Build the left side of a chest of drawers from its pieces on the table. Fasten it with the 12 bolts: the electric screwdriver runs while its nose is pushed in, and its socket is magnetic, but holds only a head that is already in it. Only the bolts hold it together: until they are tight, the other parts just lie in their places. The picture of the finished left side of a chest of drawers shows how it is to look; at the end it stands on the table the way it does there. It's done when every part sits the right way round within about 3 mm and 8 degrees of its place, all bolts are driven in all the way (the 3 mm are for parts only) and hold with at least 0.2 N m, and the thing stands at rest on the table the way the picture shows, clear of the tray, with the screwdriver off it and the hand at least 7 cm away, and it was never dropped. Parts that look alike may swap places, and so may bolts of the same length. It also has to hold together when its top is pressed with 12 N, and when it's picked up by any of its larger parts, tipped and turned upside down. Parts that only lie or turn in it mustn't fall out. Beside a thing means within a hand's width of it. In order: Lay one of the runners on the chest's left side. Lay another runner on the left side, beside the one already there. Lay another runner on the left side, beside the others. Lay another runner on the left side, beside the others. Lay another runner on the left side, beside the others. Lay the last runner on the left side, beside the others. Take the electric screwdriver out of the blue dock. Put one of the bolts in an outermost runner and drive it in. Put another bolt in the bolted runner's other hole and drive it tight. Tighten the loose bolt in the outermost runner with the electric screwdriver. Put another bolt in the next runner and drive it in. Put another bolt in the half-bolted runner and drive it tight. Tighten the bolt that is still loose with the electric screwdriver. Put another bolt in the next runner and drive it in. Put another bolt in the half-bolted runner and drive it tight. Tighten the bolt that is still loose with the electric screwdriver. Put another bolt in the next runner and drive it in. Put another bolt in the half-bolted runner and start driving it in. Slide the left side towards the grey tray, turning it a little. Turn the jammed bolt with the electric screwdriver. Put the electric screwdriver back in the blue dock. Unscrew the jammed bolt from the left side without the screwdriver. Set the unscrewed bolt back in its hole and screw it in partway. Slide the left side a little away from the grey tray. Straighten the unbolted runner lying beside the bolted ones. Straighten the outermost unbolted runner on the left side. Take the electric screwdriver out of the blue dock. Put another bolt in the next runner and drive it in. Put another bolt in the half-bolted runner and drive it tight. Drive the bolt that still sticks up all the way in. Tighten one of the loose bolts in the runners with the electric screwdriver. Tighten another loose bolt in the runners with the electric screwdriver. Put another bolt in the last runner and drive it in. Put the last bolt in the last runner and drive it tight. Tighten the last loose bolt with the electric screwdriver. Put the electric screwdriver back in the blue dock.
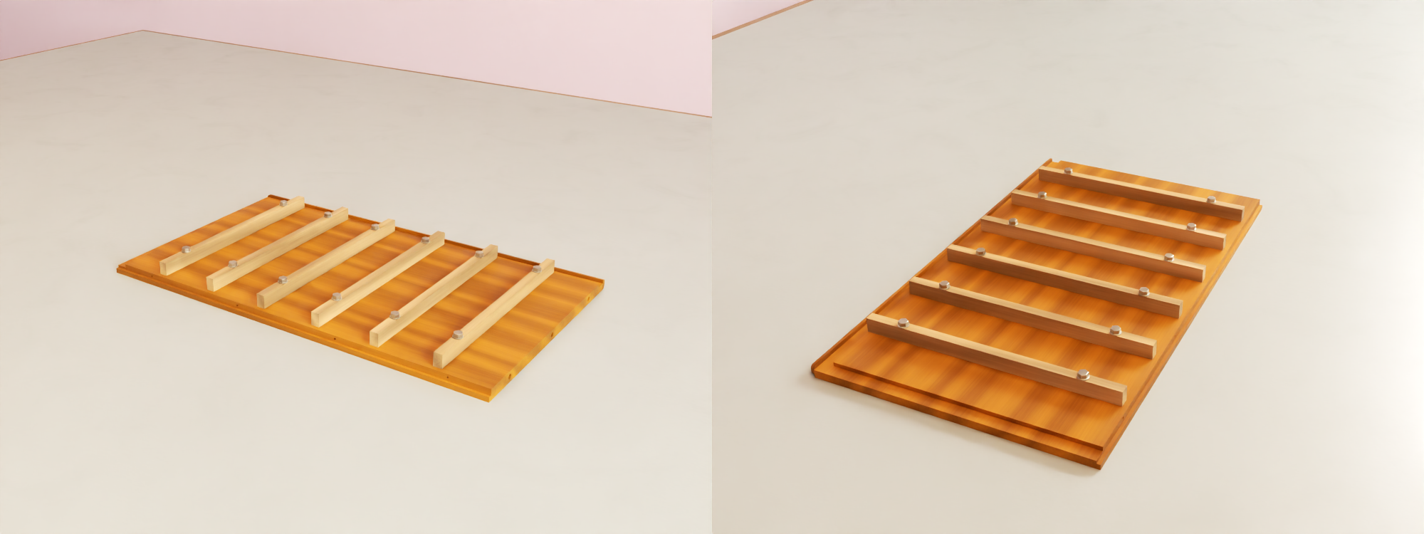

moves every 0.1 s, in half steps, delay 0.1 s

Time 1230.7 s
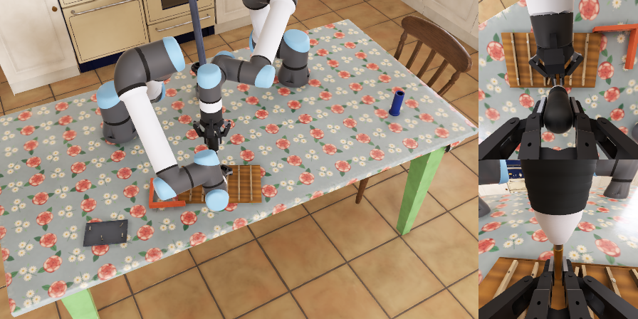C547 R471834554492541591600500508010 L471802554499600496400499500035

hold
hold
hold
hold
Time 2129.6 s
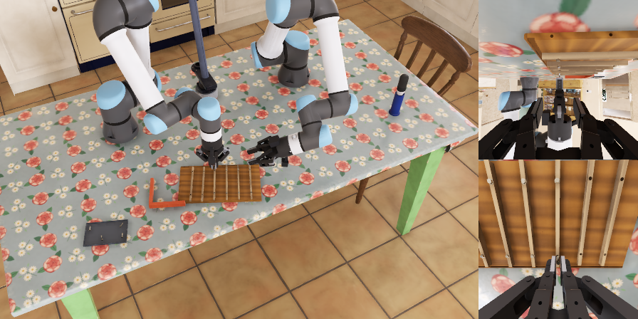C547 R470835555501600500400501498006 L505825556407537500499499400048

R500504500
R500504500
hold
R500504500
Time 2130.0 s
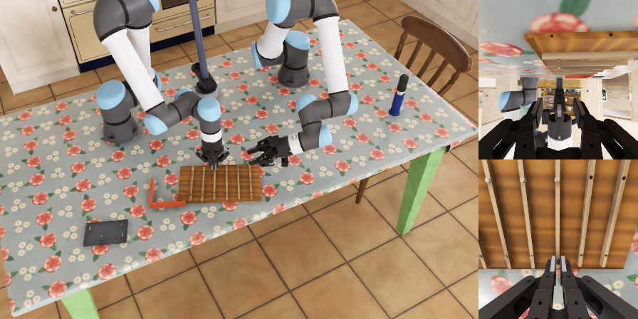C547 R470836555501600500400501498006 L505825556407537500499499400048

R500504500
R500504500
R501504498
R500506500
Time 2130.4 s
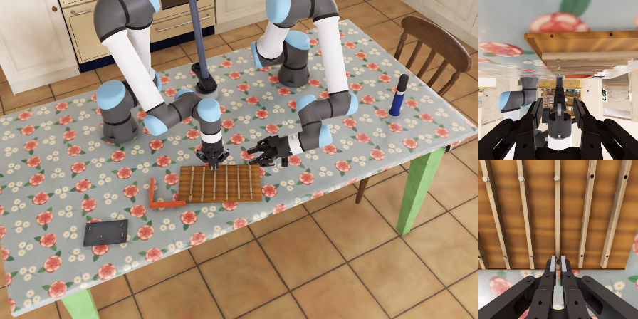C547 R470837555501600500400501498006 L505825556407537500499499400048

R500504500
R502504501
R500504500
hold
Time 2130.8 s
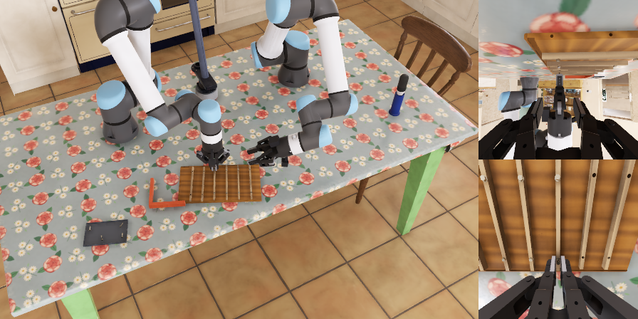C547 R470838555501600500400501498006 L505825556407537500499499400048

R500502500
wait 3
R500502500
hold
hold
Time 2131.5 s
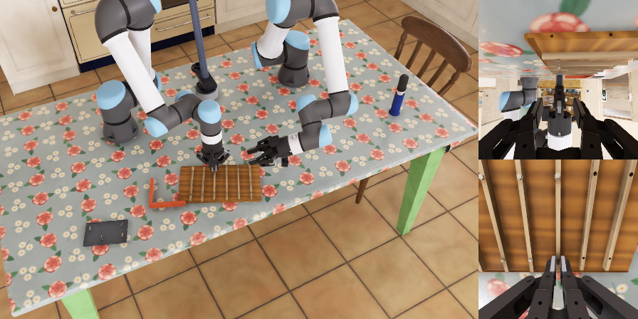C547 R470839555501600500400501498006 L505825556407537500499499400048

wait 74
R498500499
R499502497
hold
R501502498499500502500
hold
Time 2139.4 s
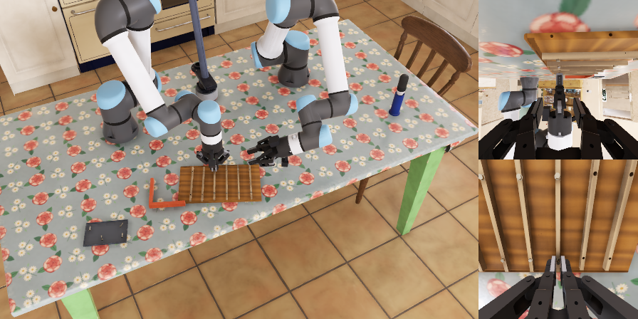C547 R470839555501600500400501498006 L505825556407537500499499400048

R500502500
hold
hold
R497502501
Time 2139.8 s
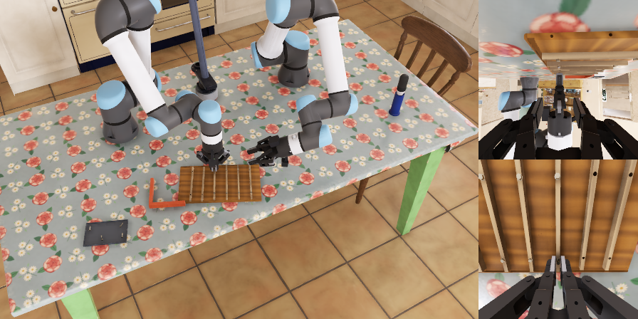C547 R470839555500600500400500498006 L505825556407537500499499400048

hold
R496502498
hold
hold
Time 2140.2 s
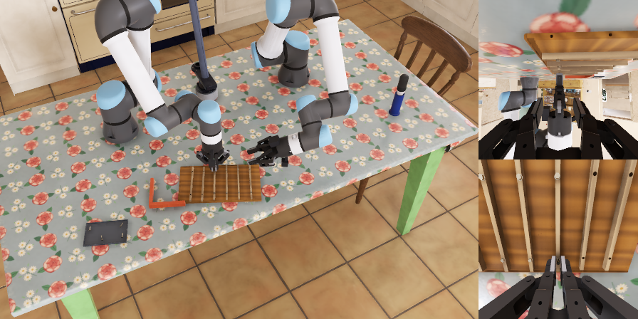C547 R470839555501600500400501498006 L505825556407537500499499400048

R499502497
hold
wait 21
R498502499497506501500
R498502499497530501500
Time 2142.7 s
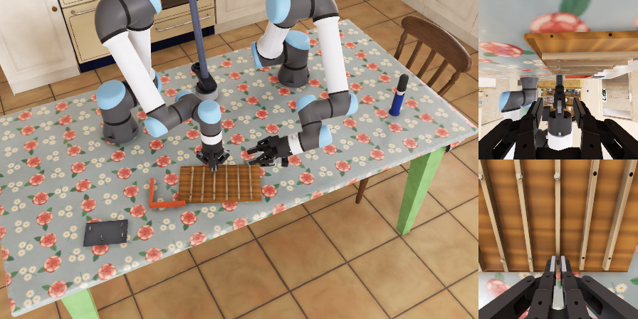C547 R470839555501600500400501498006 L505825556407537500499499400048

R499502497500556500500
R499502497500568500500
R498502499499570502500
R498502499499572502500
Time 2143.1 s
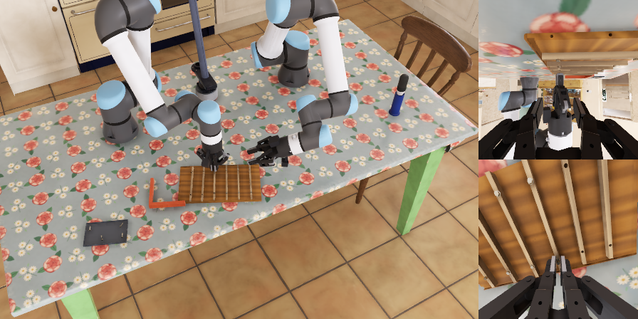C547 R470838555501600500405501533006 L505825556407537500499499400048

R498502499500572500500
R499504497499570502500
R499504497499572502500
R498502499499572502500
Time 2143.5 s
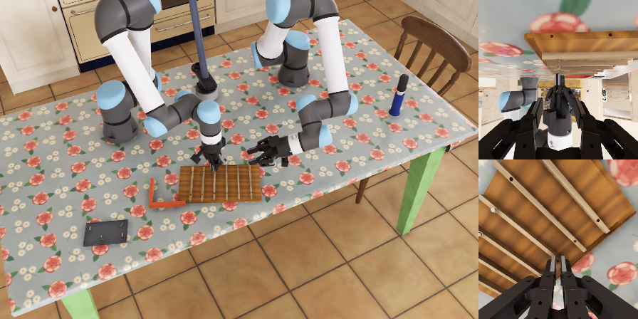C547 R470838555501600500435500576006 L505825556407537500499499400048

R498502499499572502500
R498502499499570502500
R498504499500570500500
R500504500500572500500
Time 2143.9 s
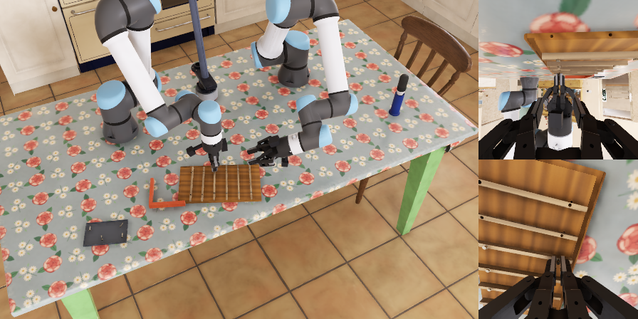C547 R470838555501600500483500599006 L505825556407537500499499400048

R500502500500572500500
R500502500500570500500
R500504500500570500500
R500504500500570500500
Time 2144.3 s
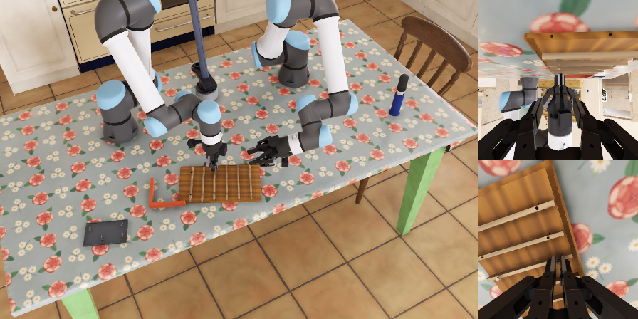C547 R470838555501600500536500593006 L505825556407537500499499400048

R500502500500570500500
R500502500500572500500
R500502500500570500500
R500502500500570500500
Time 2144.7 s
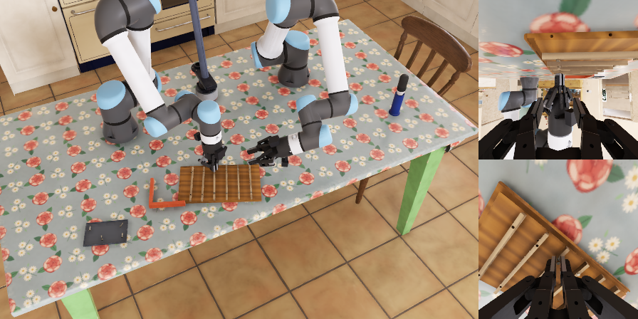C547 R470838554501600499579500561006 L505825556407537500499499400048

R499504502500570500500
R499502502500570500500
R500502500500570500500
R500502500500570500500
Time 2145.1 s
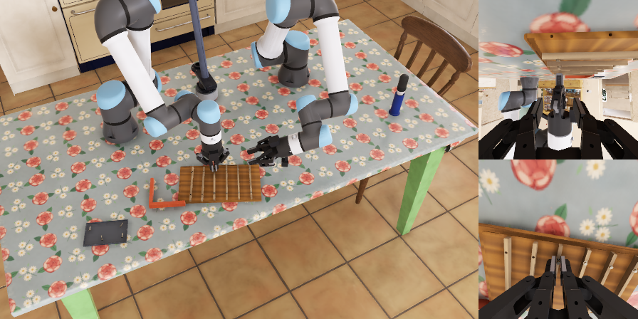C547 R470838555501600499599499513006 L505825556407537500499499400048

R500504500500570500500
R500504500500570500500
R500502500502570501500
R499502502500570500500
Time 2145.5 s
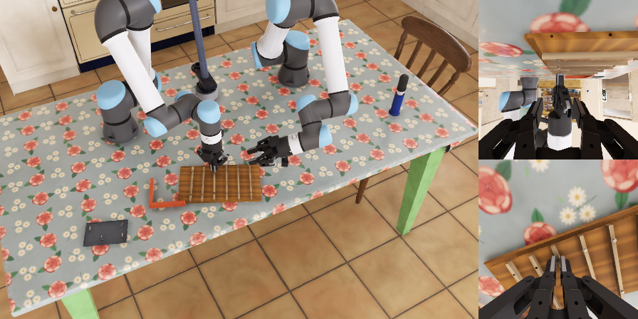C547 R470838554501600499592499460006 L505825556407537500499499400048

R499502502500570500500
R500502500500570500500
R500504500500570500500
R500502500500570500500
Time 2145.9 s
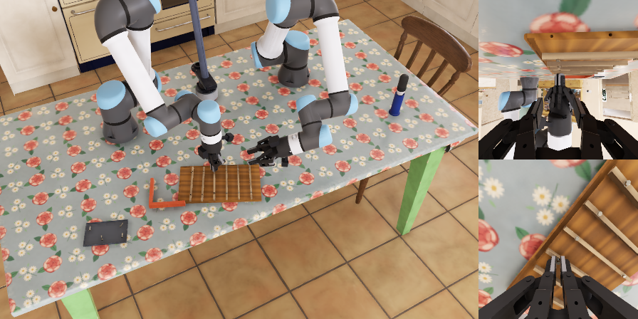C547 R470838554500600499558499419006 L505825556407537500499499400048

R500502500500568500500
R500502500500568500500
R500504500500570500500
R500502500500570500500
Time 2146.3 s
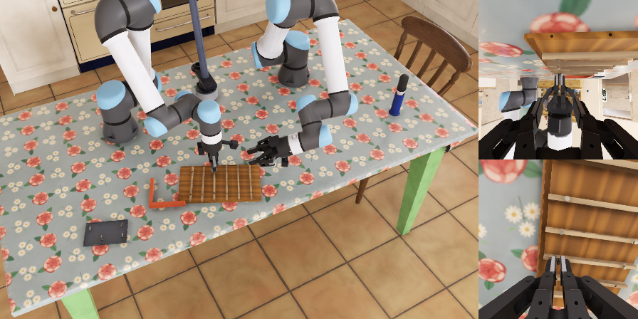C547 R470838554500600499509499400006 L505825556407537500499499400048

R500502500500564500500
R499502502500540500500
hold
hold
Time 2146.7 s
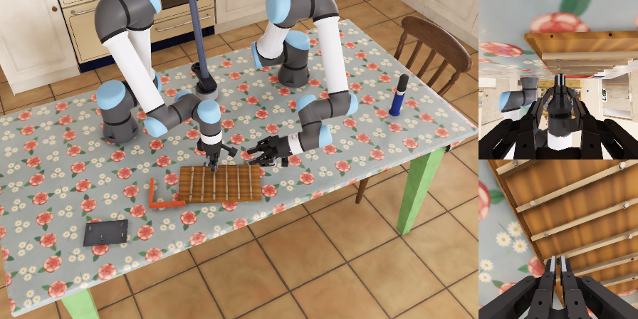C547 R470838554500600499465500406006 L505825556407537500499499400048

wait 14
R502498501
R502496501
hold
hold
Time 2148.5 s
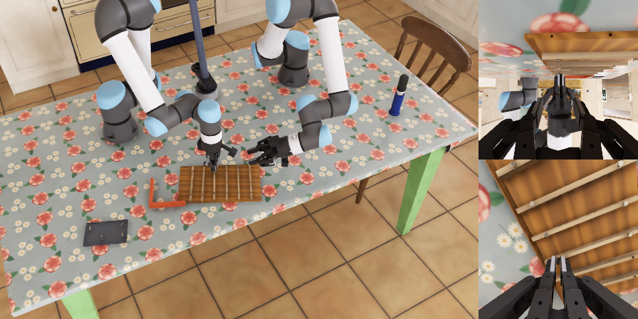C547 R470838555500600499465500406006 L505825556407537500499499400048

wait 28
R498502499
hold
hold
hold
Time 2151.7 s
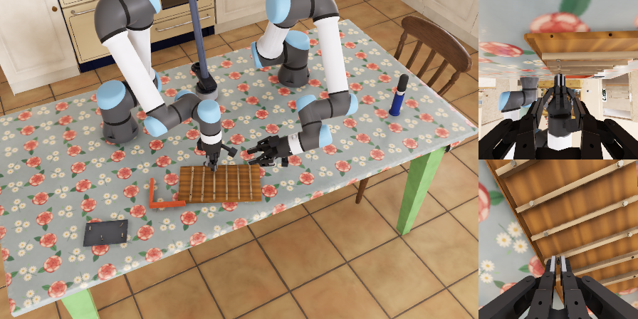C547 R470838554500600499465500406006 L505825556407537500499499400048

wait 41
R500500500500498500500
R502500501500466500500
R502498501500426500500
R502498501500406500500
R500498500500402500500
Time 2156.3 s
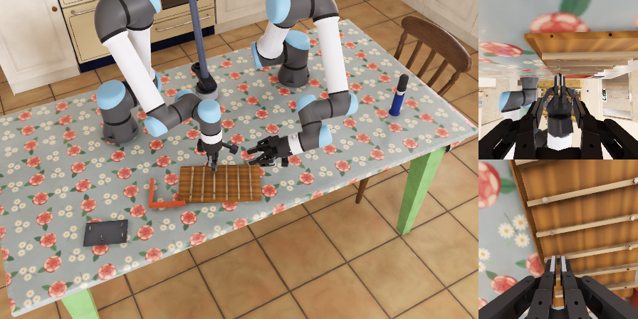C547 R470838555500600499492499400006 L505825556407537500499499400048

R500500500500402500500
R500500500500400500500
R502500501500402500500
R502500501500402500500
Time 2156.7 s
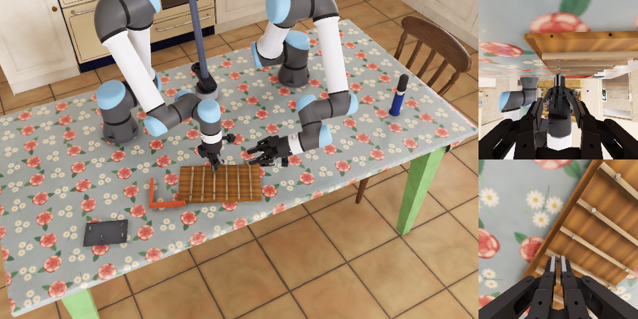C547 R470838555500600499563499422006 L505825556407537500499499400048

R500500500500400500500
R498500499500400500500
R499500502500402500500
R499500502500402500500
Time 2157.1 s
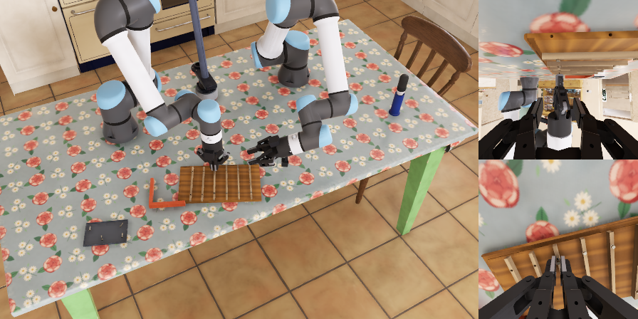C547 R470838555501600499599499487006 L505825556407537500499499400048

R500500500500400500500
R500500500500400500500
R499500502499402502500
R497500501499402502500
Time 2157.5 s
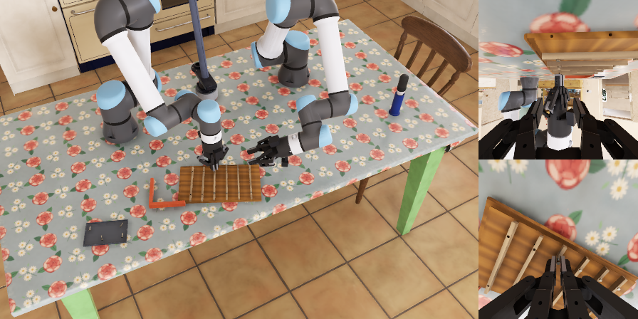C547 R470838555501600500581499559006 L505825556407537500499499400048

R498500499500402500500
R501500498500402500500
R500500500500400500500
R500500500500400500500
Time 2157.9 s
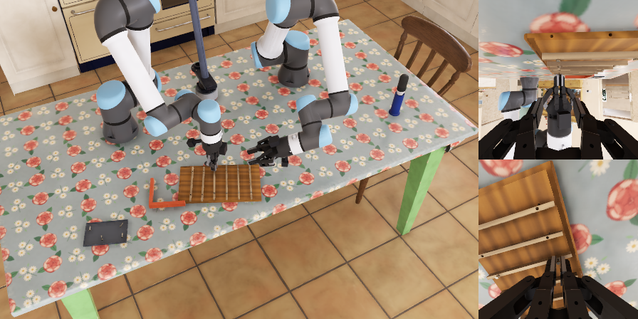C547 R470838555501600500519500598006 L505825556407537500499499400048

R500500500500400500500
R498500499500400500500
R499500497500402500500
R501500498500402500500
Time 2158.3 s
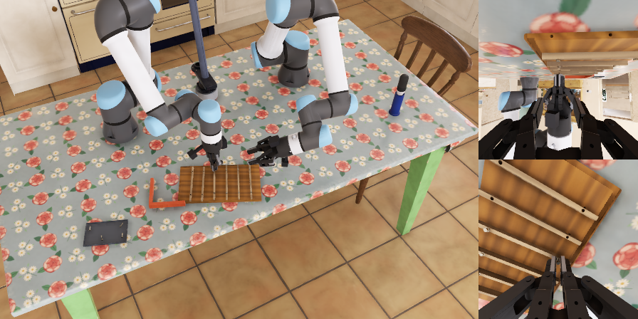C547 R470838555501600500445500584006 L505825556407537500499499400048

R500500500500400500500
R500500500500398500500
R500500500500400500500
R500500500500404500500
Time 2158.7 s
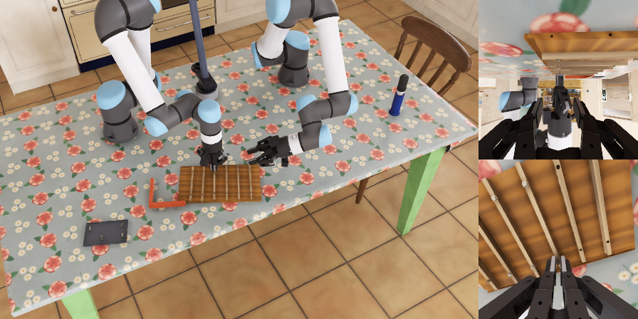C547 R470838555500600500403500523006 L505825556407537500499499400048

R501498498500434500500
hold
R500500500500496500500
hold
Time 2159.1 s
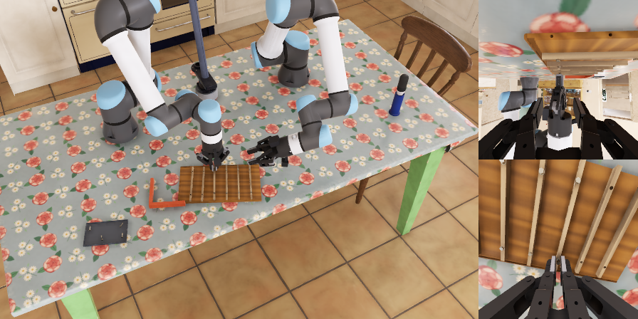C547 R470838555500600500403500475006 L505825556407537500499499400048

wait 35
R500502500
hold
R500504500
R500504500
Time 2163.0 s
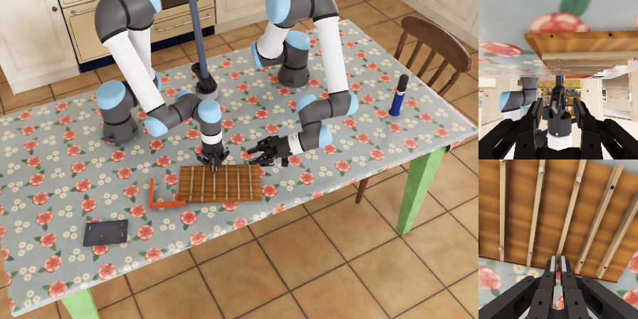C547 R470838555500600500403500475006 L505825556407537500499499400048

R500504500
hold
R500504500
hold
hold
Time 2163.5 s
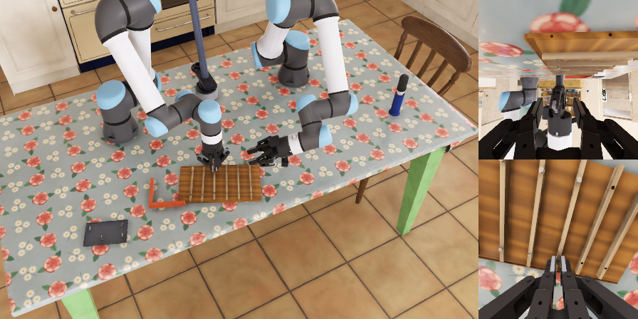C547 R470838555500600500403500475006 L505825556407537500499499400048

R502504501
hold
R499504502
hold
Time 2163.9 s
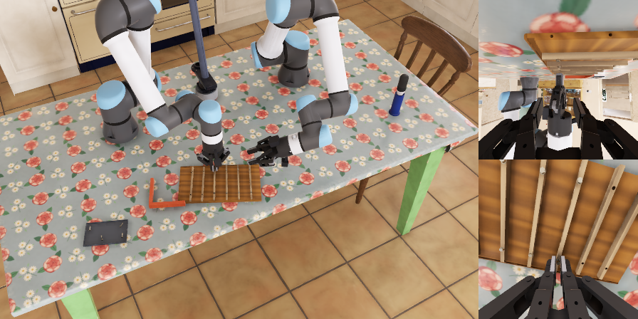C547 R470838555500600499403500475006 L505825556407537500499499400048

R497504503
hold
R498502499
hold
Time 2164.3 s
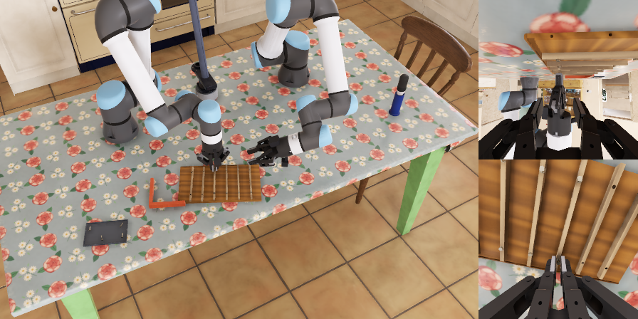C547 R470839555501600499403500475006 L505825556407537500499499400048

R499504497
hold
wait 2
R498502499
hold
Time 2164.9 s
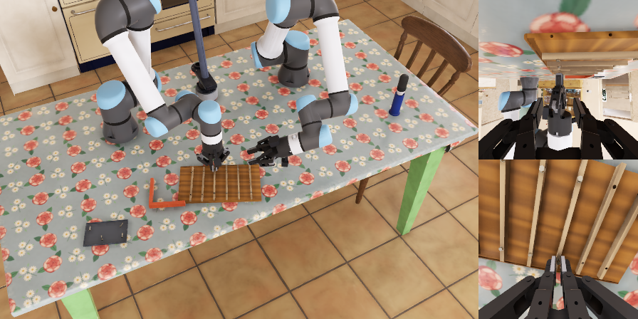C547 R470839555500600500403500475006 L505825556407537500499499400048

hold
R498504499
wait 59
R498504499500502500500
R500504500500516500500
R500504500499530502500
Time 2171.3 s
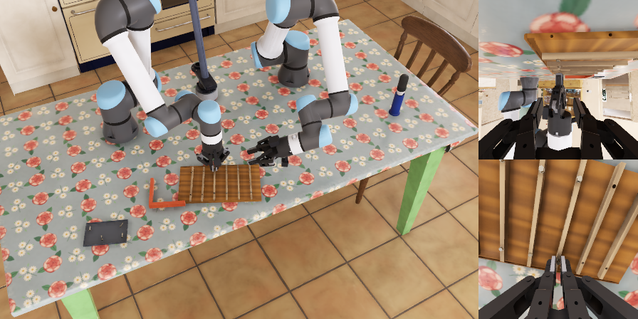C547 R470839555501600500403501477006 L505825556407537500499499400048

R500504500499536502500
R500506500500538500500
R498506499500538500500
R498504499500538500500
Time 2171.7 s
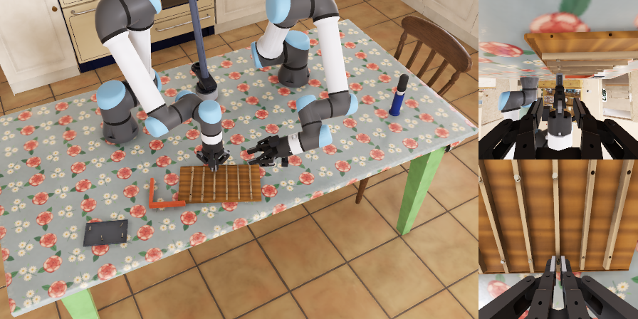C547 R470839555500600500400500504006 L505825556407537500499499400048

R500504500500536500500
R499504502500536500500
R499506502498538499500
R499506502500538500500
